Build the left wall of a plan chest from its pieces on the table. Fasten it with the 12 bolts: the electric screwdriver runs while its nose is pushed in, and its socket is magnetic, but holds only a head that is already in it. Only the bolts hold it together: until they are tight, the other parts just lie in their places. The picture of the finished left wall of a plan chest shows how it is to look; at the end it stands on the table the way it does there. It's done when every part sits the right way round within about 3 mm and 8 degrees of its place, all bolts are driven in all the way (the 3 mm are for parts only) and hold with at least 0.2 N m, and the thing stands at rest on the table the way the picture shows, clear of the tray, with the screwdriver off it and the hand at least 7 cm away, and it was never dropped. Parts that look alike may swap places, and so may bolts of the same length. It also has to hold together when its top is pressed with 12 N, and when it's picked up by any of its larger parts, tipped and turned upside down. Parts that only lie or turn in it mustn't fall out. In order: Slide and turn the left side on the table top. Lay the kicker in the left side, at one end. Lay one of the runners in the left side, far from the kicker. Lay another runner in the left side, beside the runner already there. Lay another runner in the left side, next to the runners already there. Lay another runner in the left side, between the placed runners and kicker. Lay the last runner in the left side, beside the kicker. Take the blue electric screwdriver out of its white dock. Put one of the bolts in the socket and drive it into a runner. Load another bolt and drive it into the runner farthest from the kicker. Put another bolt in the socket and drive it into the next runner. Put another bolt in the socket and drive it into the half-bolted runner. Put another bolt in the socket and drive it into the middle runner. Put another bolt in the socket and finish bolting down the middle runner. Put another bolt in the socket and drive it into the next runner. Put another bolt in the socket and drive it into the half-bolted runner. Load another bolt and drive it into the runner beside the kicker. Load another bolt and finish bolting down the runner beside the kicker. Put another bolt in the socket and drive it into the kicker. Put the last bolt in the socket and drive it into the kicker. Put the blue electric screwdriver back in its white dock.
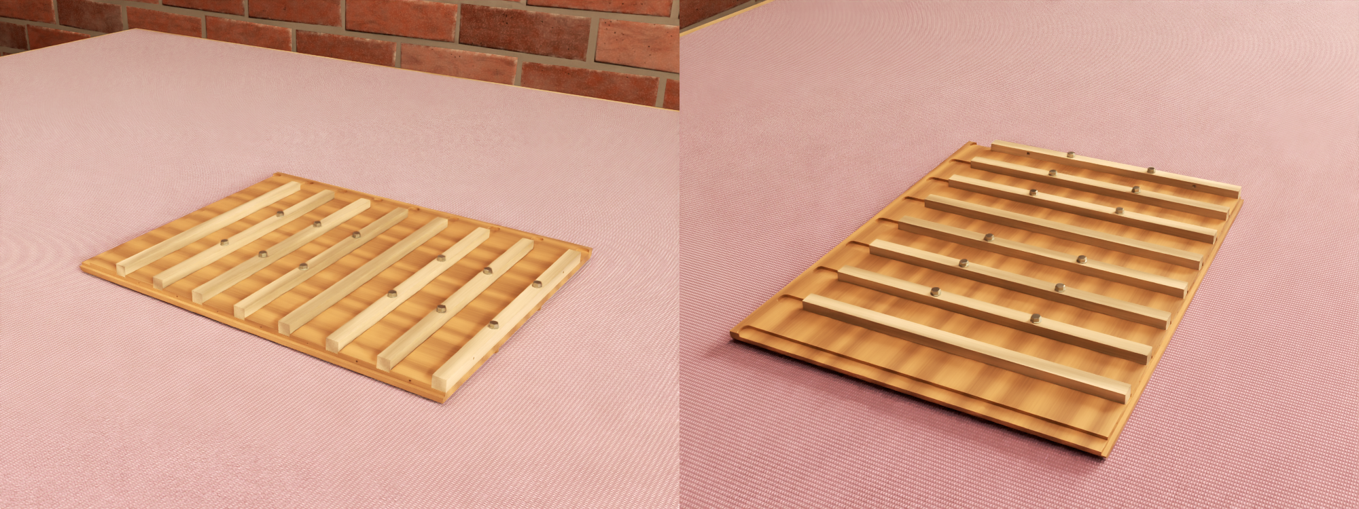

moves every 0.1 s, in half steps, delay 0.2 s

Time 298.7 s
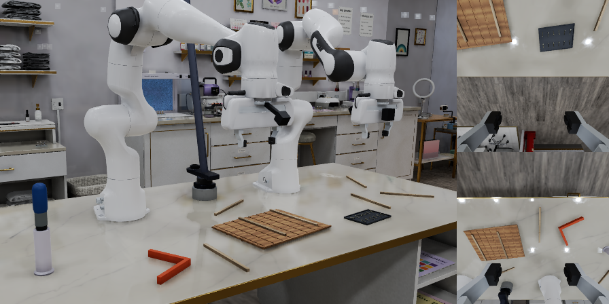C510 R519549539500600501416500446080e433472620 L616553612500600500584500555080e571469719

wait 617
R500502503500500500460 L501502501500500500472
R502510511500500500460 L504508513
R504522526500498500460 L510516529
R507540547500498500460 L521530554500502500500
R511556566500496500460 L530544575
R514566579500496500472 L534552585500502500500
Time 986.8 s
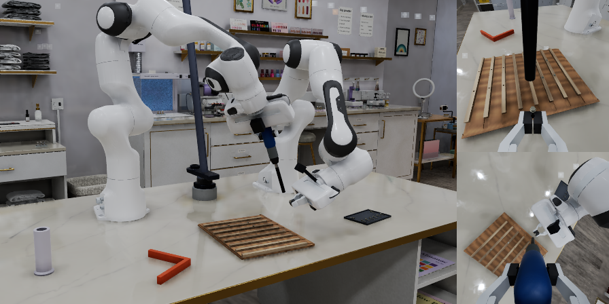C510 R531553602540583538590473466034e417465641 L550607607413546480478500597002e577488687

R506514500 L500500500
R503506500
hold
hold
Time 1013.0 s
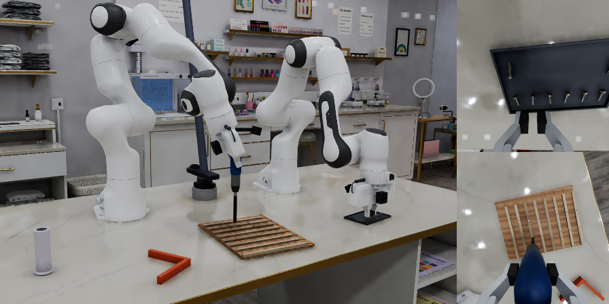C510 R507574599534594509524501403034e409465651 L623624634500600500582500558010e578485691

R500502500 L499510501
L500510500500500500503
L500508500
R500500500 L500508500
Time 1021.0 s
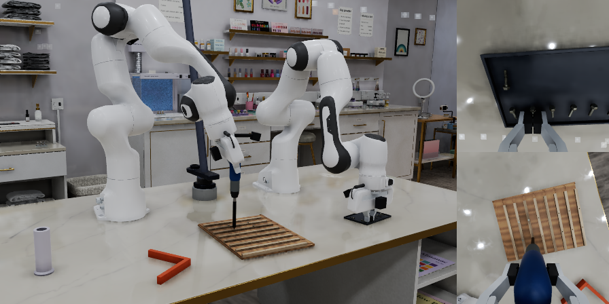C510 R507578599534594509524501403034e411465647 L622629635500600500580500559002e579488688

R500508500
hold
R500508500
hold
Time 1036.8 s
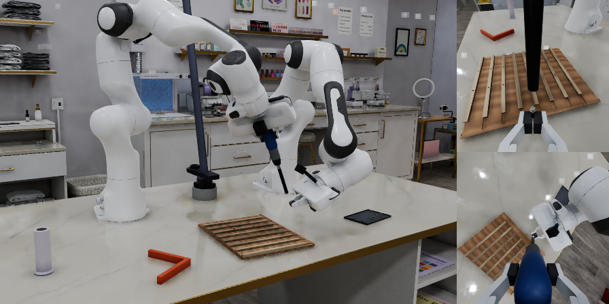C510 R533555603540582540591471470034e419465638 L550608607413545480477500597002e578489686

hold
R500498500
hold
hold
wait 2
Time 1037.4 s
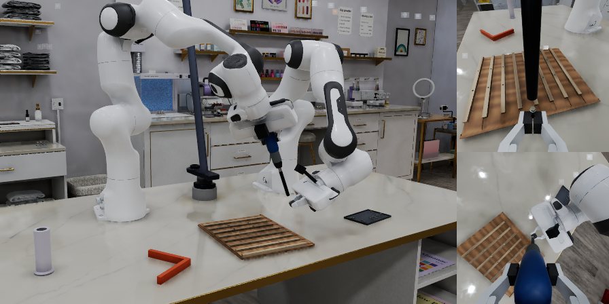C510 R533556603540582540591471470034e420465638 L550608607413545480477500597002e578489686

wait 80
R500502500
R501508501
R503516503
R505518503
R506516500
R506512500
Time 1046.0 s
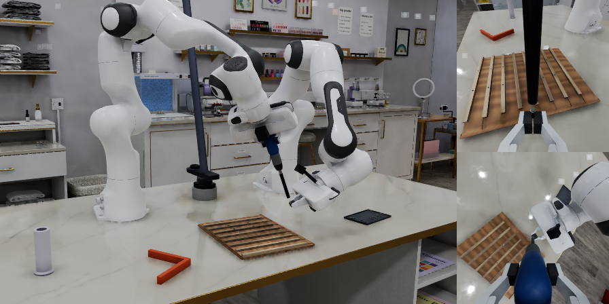C510 R534559603540582540591471470034e421465638 L550608607413546480477500597002e578489686

R504510499
R504510502
R504510502
R504512502
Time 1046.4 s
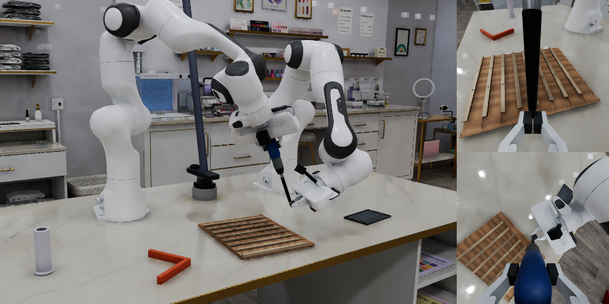C510 R535561603540582541591471470034e423466637 L551608607413546480477500597002e578489686

R504510502
R504508502
R501504501
R499498501
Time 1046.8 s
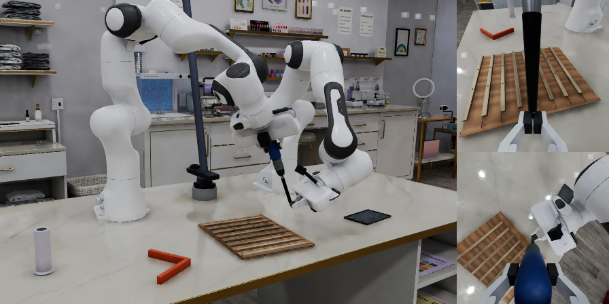C510 R535563603540582541591471470034e424466636 L551608607413546480477500597002e578489686

R496496501
R497498503
hold
hold
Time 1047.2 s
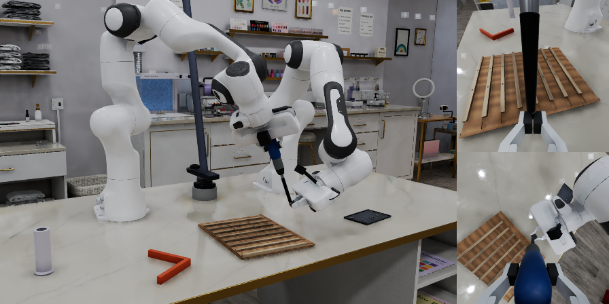C510 R535562603540582540591470470034e424466637 L550608607413546480477500597001e578489686

hold
hold
hold
hold
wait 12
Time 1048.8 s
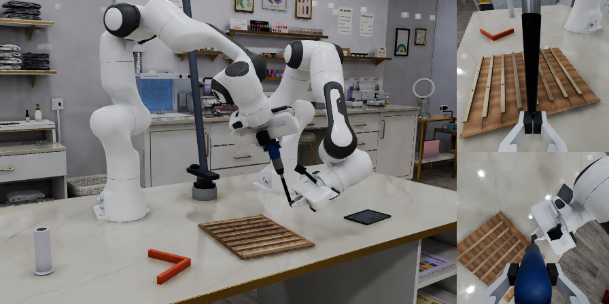C510 R535562603540582540591470470034e423466637 L550608607413546480477500597001e578489686

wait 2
R503504500
R504508502
R507512502
R505512503
R504510502
R501506501
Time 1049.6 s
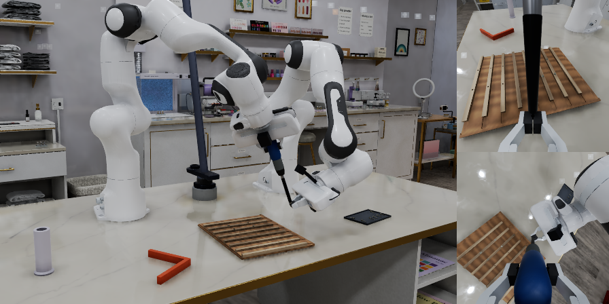C510 R536563603540582541591471470034e424466636 L551608607413546480477500597001e578489686

R497496500
R494490500
hold
hold
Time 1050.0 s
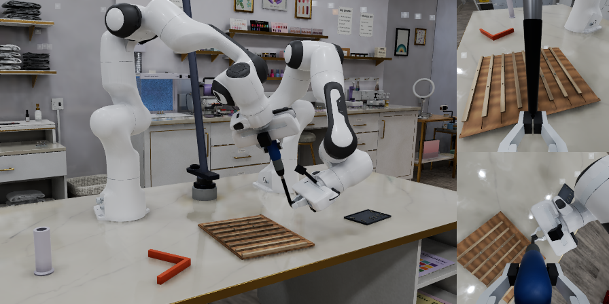C510 R535562603540582540591471470034e424466636 L550608607413546480477500597002e578489686

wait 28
L500500500500500500518
hold
hold
hold
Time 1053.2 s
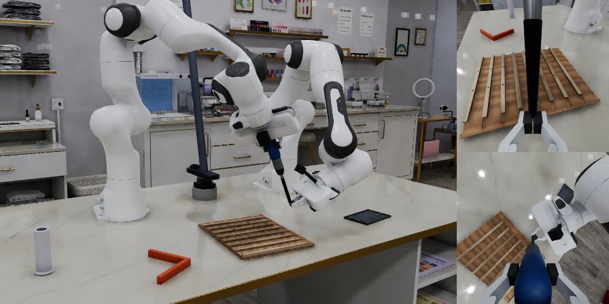C510 R535562603540582540591471470034e424466637 L550608607413546480477500597002e578489686

hold
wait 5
R499498499 L503498500
R496498498 L511492503
R490498498 L522488504499500499500
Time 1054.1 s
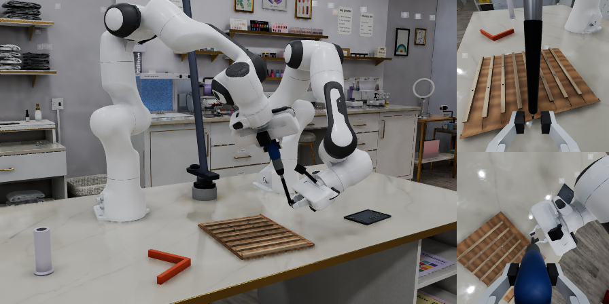C510 R535562603540582540591471470034e424466637 L550608607413546480477500597020e578489686

R485498495500508503500 L538484509497502494500
R479500492500518508500 L553486514495504488496
R482504492499532517500 L568494522490510474500
R485508492500544521500 L576508531487518461496
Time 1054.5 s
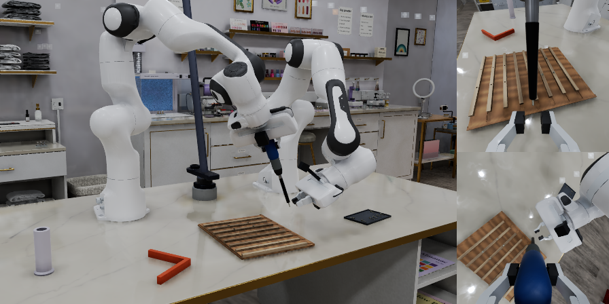C510 R533562603540583540590471468034e422466637 L555606608414547480478501598020e578487688

R489510494502552523500 L580516538484524452500
R491510492500556521500 L584520540483526448500
R492508491500558518500 L587520540486528448500
R491508490502558517500 L590522540487530450500
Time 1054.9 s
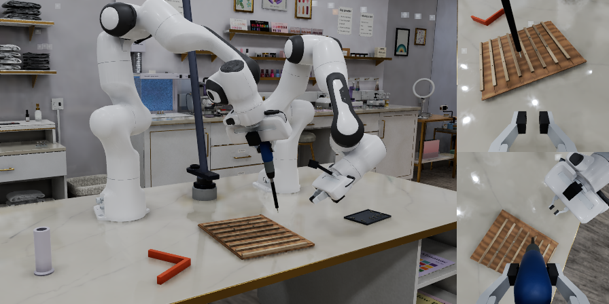C510 R530564601537588529580485442034e420465639 L570606614426565484491514599016e578483693

R491508492505558514500 L587522540489532451503
R492510494505556512500 L584520540490534453500
R492514494507548507500 L583518541494536454495
R493518495505534506500 L584518543497536457500
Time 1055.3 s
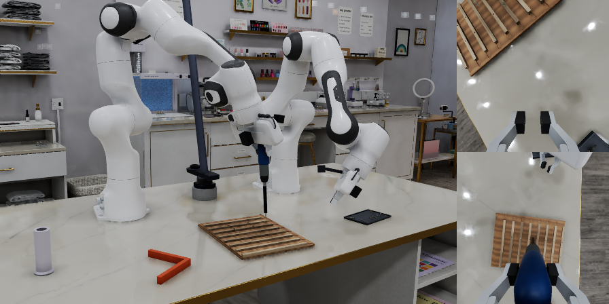C510 R528566599534593515550496413034e419465641 L589611622449585489518524595019e577480697

R495522497504520504500 L584516540498538462500
R497522497501508501500 L584516537498538464500
R499518499 L584516537500538467500
R500512500500500500500 L582518537502538472500
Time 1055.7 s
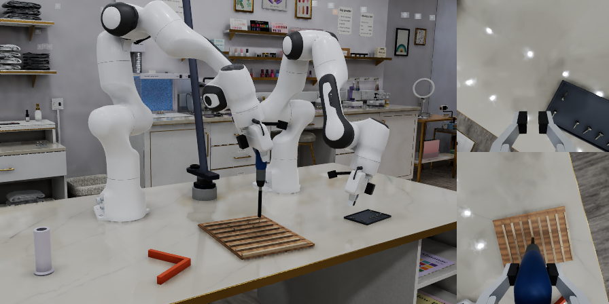C510 R526570598533594509525501403034e420465641 L607614631474596495549518585014e577479699

L580522536501536475500e509514484
L572528532501534480500
L552530526502524487500
L534530517502514493500
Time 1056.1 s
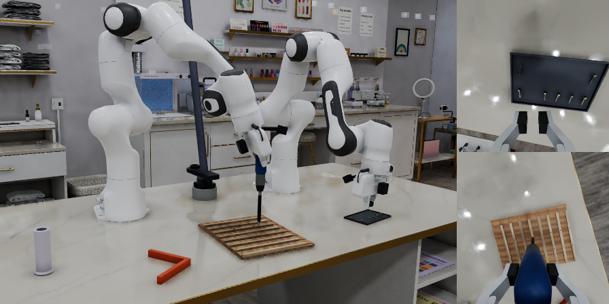C510 R526573598533594509524501403034e422465640 L624618638493600499573505568014e579480697

L514524506
L504516502500502497500
hold
L500502500
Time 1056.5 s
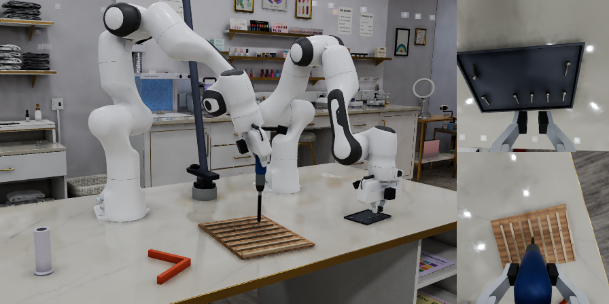C510 R526573598533594509524501403034e422465640 L632623642499600501581500559014e582484694

hold
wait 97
R500500500 L500500500500500500496
R500502500 L499504501500502500500
R501504501 L497508503
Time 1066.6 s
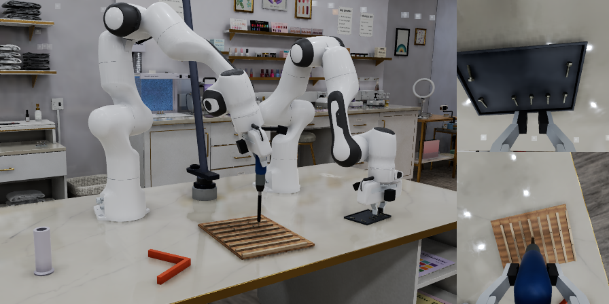C510 R526573598533594509524501403034e422465640 L632624642500600501581500558014e582484693

R501508501 L497510503500502500500
R501508501 L497510500499504501500
R503506500 L499510499
R503502500 L499510499
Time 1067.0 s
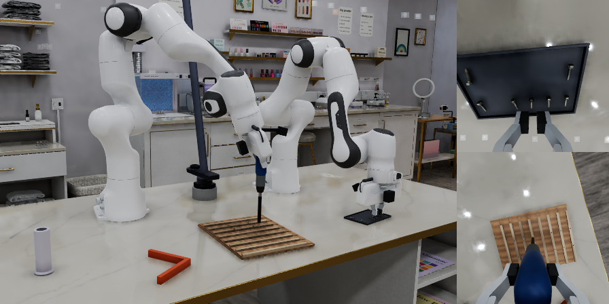C510 R526574598533594509524501403034e423466639 L632625642500600501582500557010e583485693

L499508499
L500508500
L500506500
L500504500
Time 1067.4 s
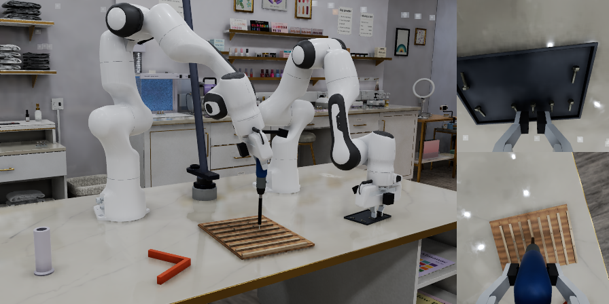C510 R527575598533594509524501403034e424466639 L631627642499600500583500556010e584486692

L500502500
L500502500
hold
L500502500
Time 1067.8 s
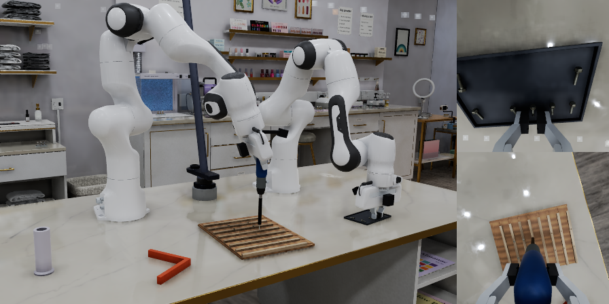C510 R527575598533594509524501403034e424466639 L631628642499600500583500556010e584487691

hold
L500502500
hold
hold
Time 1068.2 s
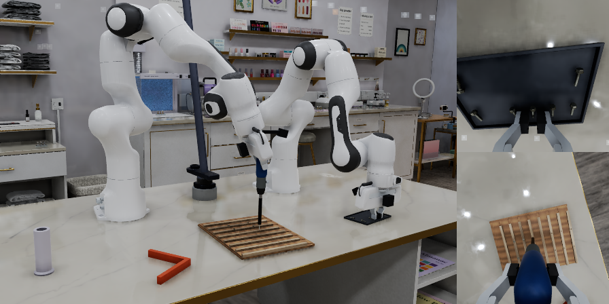C510 R527575598533594509524501403034e424466639 L631629642499600500583500556010e585487691

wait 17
R500500500
hold
R500502500
hold
hold
hold
